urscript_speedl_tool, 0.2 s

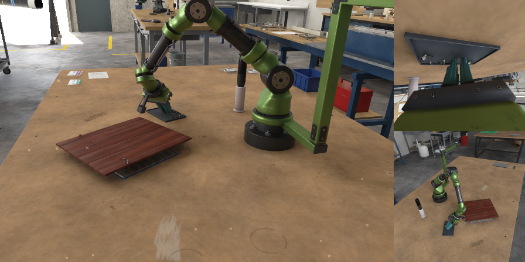R -113 435 1229, 27 75 61, -92 0 40, 11. Camera 459, 1 40 92, 100 -2 0

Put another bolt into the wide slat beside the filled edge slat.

speedl(in_tool([0.013, -0.002, 0.012, 0.00, 0.00, 0.00]), a=5)
rq_move(226)
